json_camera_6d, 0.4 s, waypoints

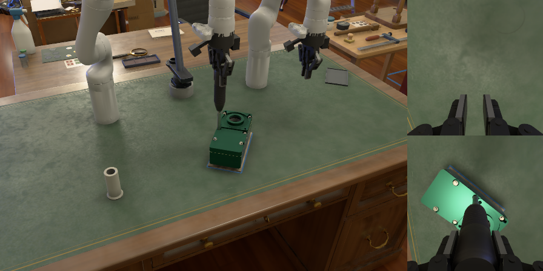R 49 -180 1152, 0 80 60, -40 -54 74, 35. L 354 -223 1306, 0 80 60, -25 -58 77, 17. Camera 829, 0 -80 -60
{"right": {"position": [0.049, -0.180, 1.152], "rotation": [-0.915, 0.241, -0.322, -0.403, -0.545, 0.735], "gripper": 0.035}, "left": {"position": [0.354, -0.223, 1.306], "rotation": [-0.967, 0.152, -0.204, -0.254, -0.579, 0.775], "gripper": 0.017}}

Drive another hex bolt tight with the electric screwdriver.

{"right": {"position": [0.049, -0.176, 1.155], "rotation": [-0.916, 0.242, -0.321, -0.402, -0.546, 0.735], "gripper": 0.026}, "left": {"position": [0.354, -0.223, 1.307], "rotation": [-0.967, 0.152, -0.204, -0.254, -0.579, 0.775], "gripper": 0.017}}
